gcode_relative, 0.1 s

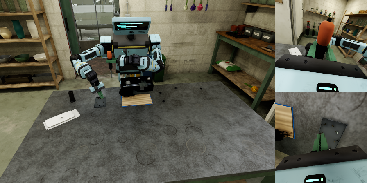R 561 -285 826, 6 29 -96, 44 -87 -23, 2. L 532 -201 1139, -16 -99 -1, -99 16 0, 29. Base. Camera 1697 -108 1593, -84 9 -54, 11 99 0

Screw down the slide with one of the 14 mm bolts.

T1 G91 G1 X-2.4 Y7.8 Z10.0 A5.0 B-3.1 C4.2 S0.3
T2 G91 G1 X0.0 Y0.0 Z0.0 A0.0 B0.0 C0.0 S0.2
